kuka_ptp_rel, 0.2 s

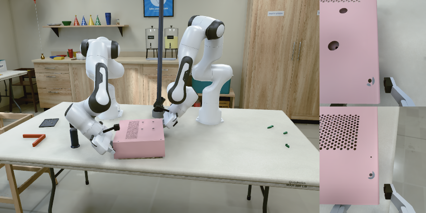R joints 20 45 -7 98 62 56 -132, 665 -107 56, -14 66 -74, 98 21 0, 40. L joints -1 18 40 153 138 26 -180, 325 75 56, 14 -67 -73, -98 -20 0, 40. Camera 1748 316 617, -94 -17 -29, -17 99 -1

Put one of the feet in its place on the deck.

R: PTP_REL {A1 -0.55, A2 -0.09, A3 -0.18, A4 -0.03, A5 -0.35, A6 0.49, A7 -0.21}
L: PTP_REL {A1 -1.00, A2 -1.24, A3 0.23, A4 1.25, A5 -1.50, A6 0.65, A7 1.23}
